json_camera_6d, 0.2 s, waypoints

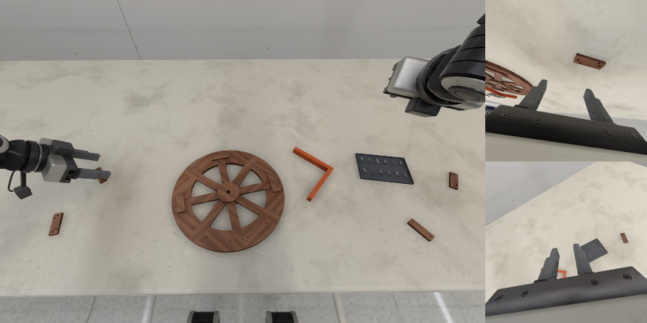R 312 -128 413, 31 -15 94, 91 32 -25, 29. L -389 11 593, 49 15 86, -66 -58 48, 71. Base. Head 0 53. Camera 548, 0 -60 -80
{"right": {"position": [0.312, -0.128, 0.413], "rotation": [0.269, -0.935, -0.233, 0.913, 0.324, -0.249], "gripper": 0.029}, "left": {"position": [-0.389, 0.011, 0.593], "rotation": [-0.571, 0.800, 0.186, -0.659, -0.581, 0.477], "gripper": 0.071}, "base": [0.000, 0.000, 0.000], "head": [0.001, 0.925]}

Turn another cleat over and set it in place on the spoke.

{"right": {"position": [0.312, -0.128, 0.414], "rotation": [0.269, -0.935, -0.233, 0.912, 0.325, -0.249], "gripper": 0.029}, "left": {"position": [-0.417, 0.012, 0.604], "rotation": [-0.556, 0.789, 0.263, -0.638, -0.607, 0.474], "gripper": 0.071}, "base": [0.000, 0.000, 0.000], "head": [0.000, 0.925]}
